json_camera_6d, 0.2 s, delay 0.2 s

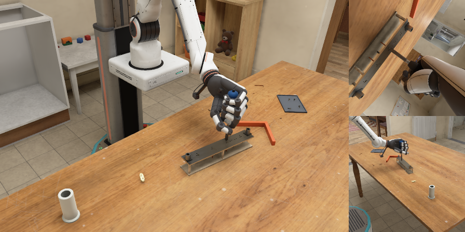R 151 38 959, -28 67 -68, 94 32 -8, 0, tips 49 91 145, 29 58 91, 8 55 93, -14 49 87, -30 47 84. Base. Camera 717, 1 -84 -55
{"arm": {"position": [0.151, 0.038, 0.959], "rotation": [-0.169, 0.668, 0.725, 0.944, 0.322, -0.076], "gripper": 0.000, "thumb": [0.049, 0.091, 0.145], "index": [0.029, 0.058, 0.091], "middle": [0.008, 0.055, 0.093], "ring": [-0.014, 0.049, 0.087], "little": [-0.030, 0.047, 0.084]}, "base": [0.000, 0.000, 0.000]}

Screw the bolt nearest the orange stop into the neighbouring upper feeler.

{"arm": {"position": [0.150, 0.041, 0.962], "rotation": [-0.175, 0.669, 0.723, 0.943, 0.325, -0.072], "gripper": 0.000, "thumb": [0.049, 0.092, 0.145], "index": [0.029, 0.066, 0.084], "middle": [0.008, 0.065, 0.084], "ring": [-0.015, 0.057, 0.078], "little": [-0.032, 0.057, 0.068]}, "base": [0.000, 0.000, 0.000]}
